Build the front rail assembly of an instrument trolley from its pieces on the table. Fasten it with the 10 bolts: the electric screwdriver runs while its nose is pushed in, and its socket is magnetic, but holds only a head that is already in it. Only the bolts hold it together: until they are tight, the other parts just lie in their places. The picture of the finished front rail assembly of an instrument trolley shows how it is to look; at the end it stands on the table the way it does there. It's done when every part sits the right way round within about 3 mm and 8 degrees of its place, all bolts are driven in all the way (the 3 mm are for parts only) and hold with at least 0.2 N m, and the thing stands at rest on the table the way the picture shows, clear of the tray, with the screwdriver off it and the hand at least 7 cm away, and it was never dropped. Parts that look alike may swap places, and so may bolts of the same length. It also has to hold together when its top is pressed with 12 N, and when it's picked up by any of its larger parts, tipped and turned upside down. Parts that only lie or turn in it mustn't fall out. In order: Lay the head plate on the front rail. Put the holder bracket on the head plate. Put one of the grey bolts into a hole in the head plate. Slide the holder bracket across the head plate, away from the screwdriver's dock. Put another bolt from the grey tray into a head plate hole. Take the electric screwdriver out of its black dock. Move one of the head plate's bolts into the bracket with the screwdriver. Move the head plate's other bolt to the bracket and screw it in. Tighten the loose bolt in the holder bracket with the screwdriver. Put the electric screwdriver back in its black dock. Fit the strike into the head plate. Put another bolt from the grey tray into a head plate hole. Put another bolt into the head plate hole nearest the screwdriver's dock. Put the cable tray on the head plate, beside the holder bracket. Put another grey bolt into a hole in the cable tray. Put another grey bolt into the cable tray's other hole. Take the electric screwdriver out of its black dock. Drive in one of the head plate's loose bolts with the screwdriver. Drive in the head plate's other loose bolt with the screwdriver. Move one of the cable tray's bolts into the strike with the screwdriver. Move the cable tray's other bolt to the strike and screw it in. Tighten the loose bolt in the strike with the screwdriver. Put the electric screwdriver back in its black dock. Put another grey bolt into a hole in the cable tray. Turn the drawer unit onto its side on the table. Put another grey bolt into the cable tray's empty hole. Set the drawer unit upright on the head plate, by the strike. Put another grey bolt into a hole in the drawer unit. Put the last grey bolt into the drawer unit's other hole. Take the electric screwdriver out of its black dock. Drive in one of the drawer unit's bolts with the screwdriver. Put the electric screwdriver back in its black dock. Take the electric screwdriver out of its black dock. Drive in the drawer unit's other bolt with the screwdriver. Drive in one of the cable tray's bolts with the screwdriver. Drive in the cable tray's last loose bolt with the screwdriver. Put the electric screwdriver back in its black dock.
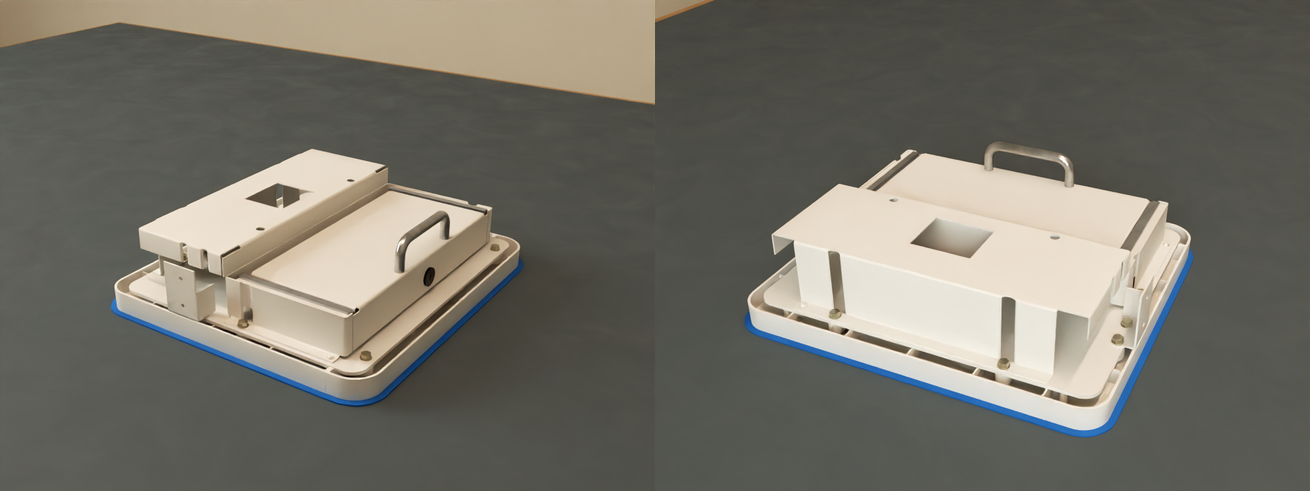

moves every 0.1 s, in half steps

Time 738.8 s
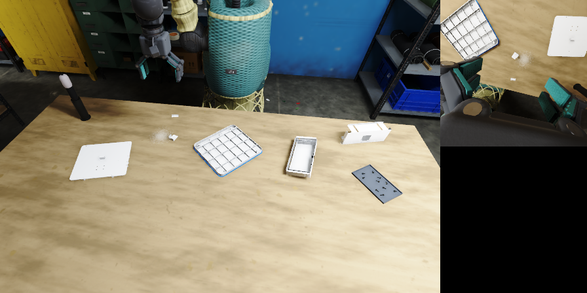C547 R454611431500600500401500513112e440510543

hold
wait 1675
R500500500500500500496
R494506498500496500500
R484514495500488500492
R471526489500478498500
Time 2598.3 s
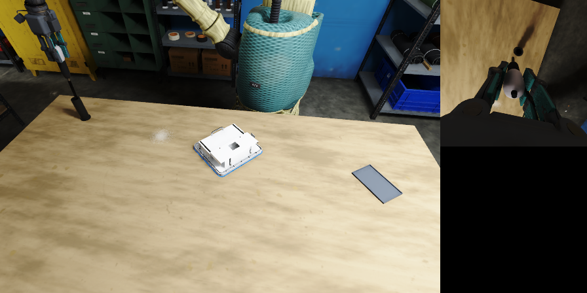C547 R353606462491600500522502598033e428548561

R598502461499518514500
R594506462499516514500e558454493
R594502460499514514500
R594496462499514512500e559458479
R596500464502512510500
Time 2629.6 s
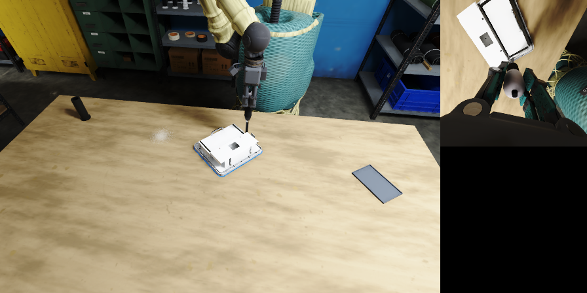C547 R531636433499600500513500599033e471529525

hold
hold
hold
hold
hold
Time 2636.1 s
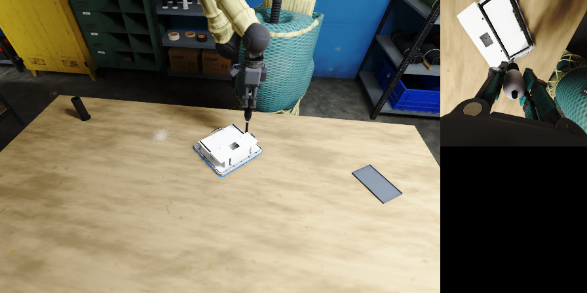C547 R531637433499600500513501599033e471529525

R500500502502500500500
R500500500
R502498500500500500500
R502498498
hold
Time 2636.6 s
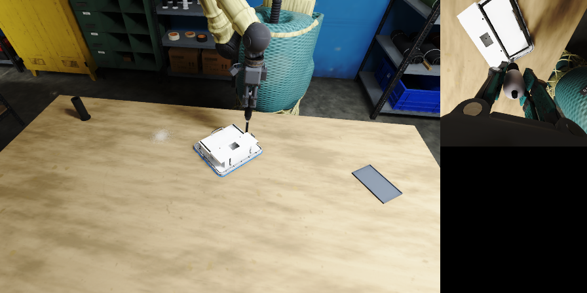C547 R531636433499600500513500599032e472529525

hold
hold
hold
hold
hold
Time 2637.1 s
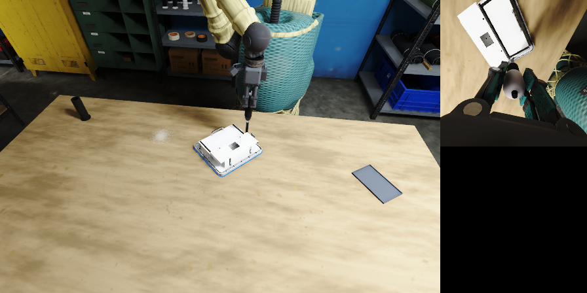C547 R531636433499600500513500599032e472529525

hold
hold
hold
hold
hold
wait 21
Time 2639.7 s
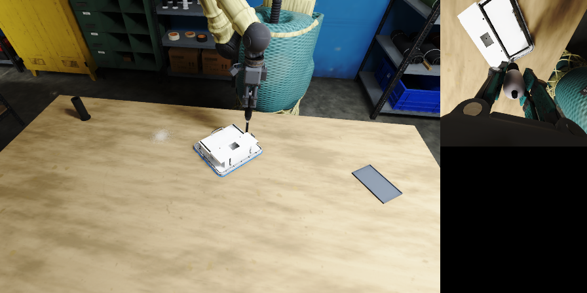C547 R531636433499600500513500599032e472529525

hold
hold
hold
hold
hold
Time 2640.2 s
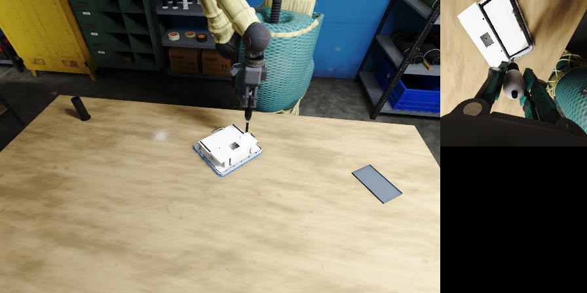C547 R531636433499600500513500599032e472529525

hold
hold
hold
hold
hold
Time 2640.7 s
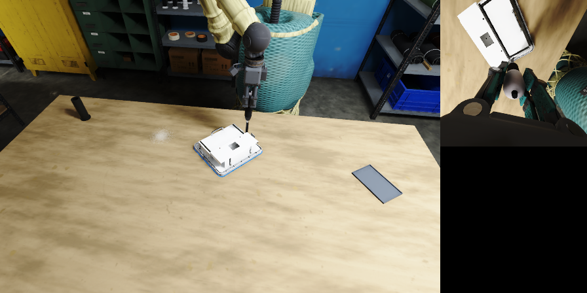C547 R531636433499600500513500599032e472529525

hold
hold
hold
hold
hold
hold
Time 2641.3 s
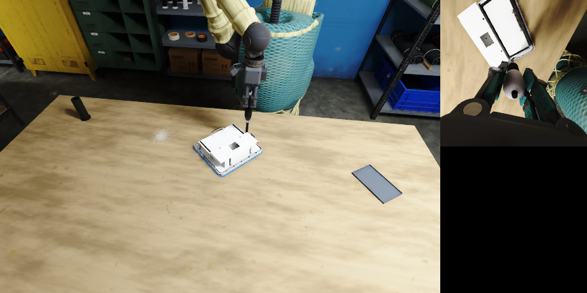C547 R531636433499600500513500599032e472529525

hold
hold
hold
hold
hold
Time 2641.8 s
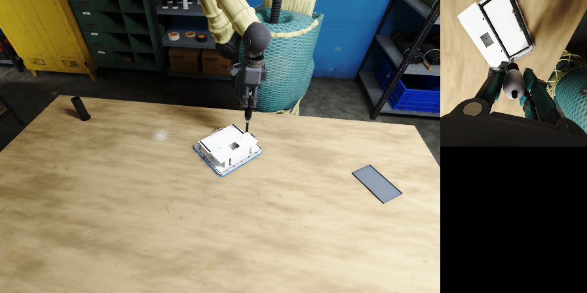C547 R531636433499600500513500599032e472529525

hold
hold
hold
hold
hold
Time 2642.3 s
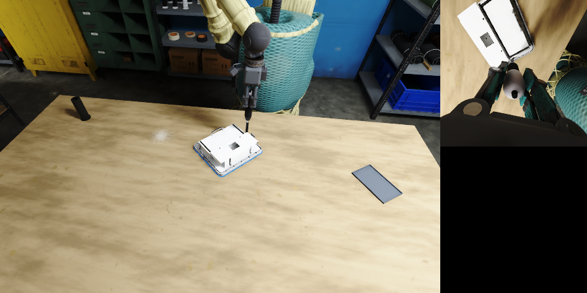C547 R531636433499600500513500599032e472529525

hold
hold
hold
hold
hold
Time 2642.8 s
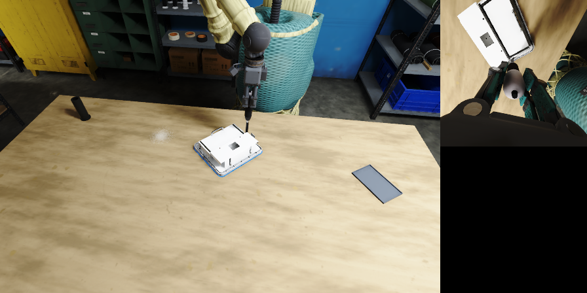C547 R531636433499600500513500599032e472529525

hold
hold
hold
hold
hold
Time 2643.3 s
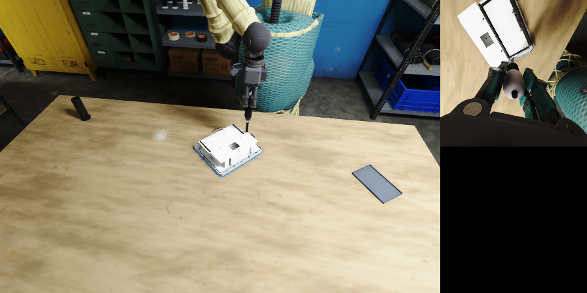C547 R531636433499600500513500599032e472529525

hold
hold
hold
hold
hold
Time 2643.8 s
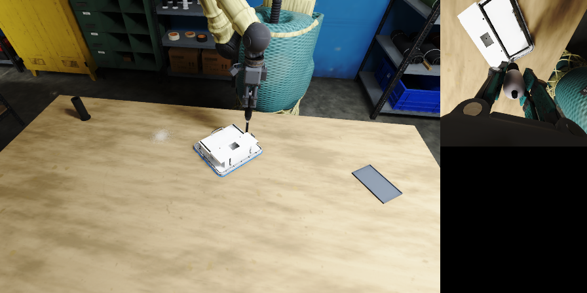C547 R531636433499600500513500599032e472529525

hold
hold
hold
hold
hold
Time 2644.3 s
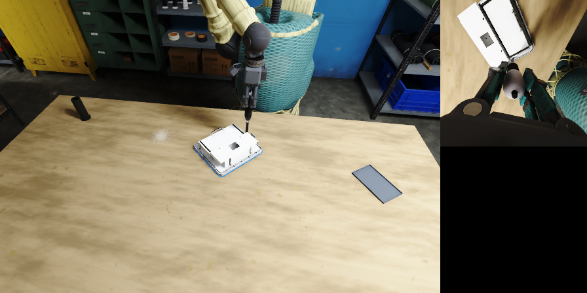C547 R531636433499600500513500599032e472529525

hold
hold
hold
hold
hold
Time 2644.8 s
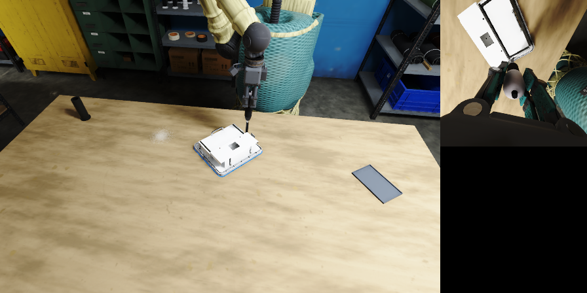C547 R531636433499600500513500599032e472529525

hold
hold
hold
hold
hold
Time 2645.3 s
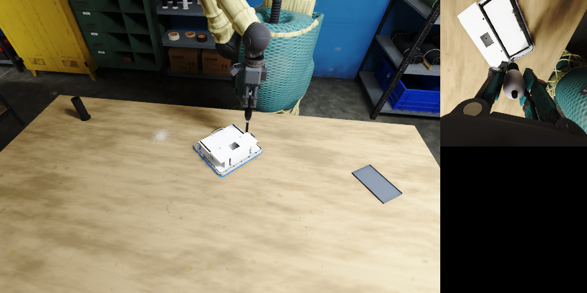C547 R531636433499600500513500599032e472529525

hold
hold
hold
hold
hold
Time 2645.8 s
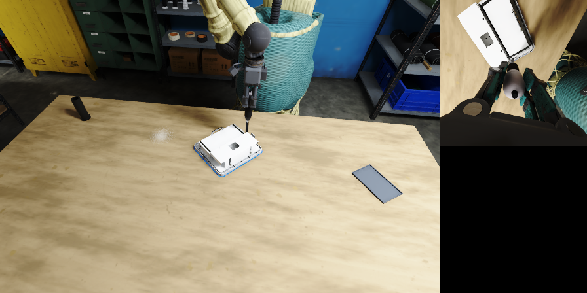C547 R531636433499600500513500599032e472529525

hold
hold
hold
hold
hold
